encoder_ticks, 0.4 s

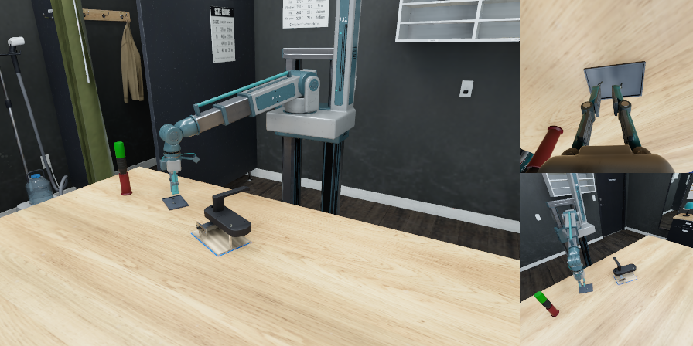R joints 23 78 108 98 -1 -76 12, 656 -257 814, 3 -3 -100, 56 83 -1, 18. Torso joints 690. Base. Camera 1584 741 1378, -79 -50 -35, -53 85 -2
2307,2935,108,98,2038,1182,2179,18,690,0,0,2048

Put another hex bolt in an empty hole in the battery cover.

2297,2938,107,96,2023,1204,1807,18,690,0,0,2048
